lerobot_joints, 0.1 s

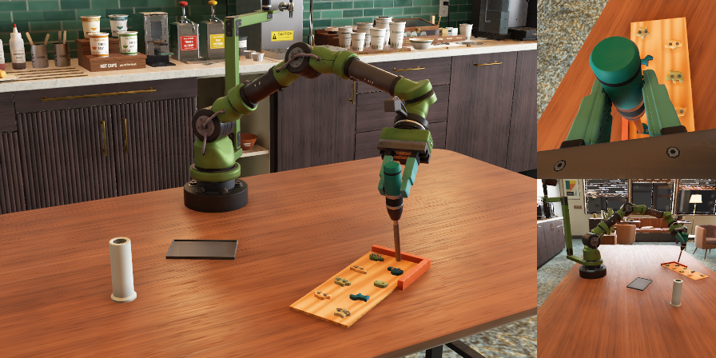R joints 8 51 -24 55 -51 78 -114, 508 -343 196, -9 -72 -69, -98 17 -4, 32. Camera 664 -1599 605, -29 91 -30, 95 31 0
{"j1.pos": 8.3, "j2.pos": 51.3, "j3.pos": -24.1, "j4.pos": 54.8, "j5.pos": -50.7, "j6.pos": 78.2, "j7.pos": -113.6, "grip.pos": 35}

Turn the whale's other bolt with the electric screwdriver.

{"j1.pos": 2.4, "j2.pos": 54.5, "j3.pos": -28.3, "j4.pos": 54.2, "j5.pos": -56.4, "j6.pos": 81.0, "j7.pos": -110.0, "grip.pos": 0}
